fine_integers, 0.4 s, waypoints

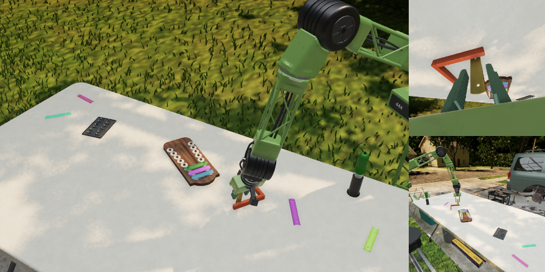R 863 -9 58, 5 -41 -91, 99 11 0, 37. Base. Camera 1353 988 1123, -27 -76 -59, -94 33 1
86306,-873,5788,18628,20811,-4012,3749,0,0,0

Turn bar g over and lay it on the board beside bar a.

86363,-1127,5202,21290,23763,801,3749,17,-20,-4
